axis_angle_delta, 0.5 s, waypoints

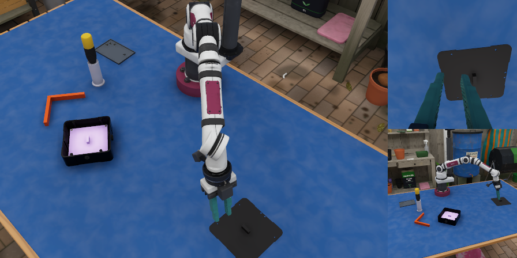R 396 443 74, 7 22 -97, -95 31 0, 27. Camera 776 697 961, -47 -44 -77, -68 73 0

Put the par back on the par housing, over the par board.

position: -3.7 5.9 -2.2; rotation: 0.12 -0.03 0.99 12.6
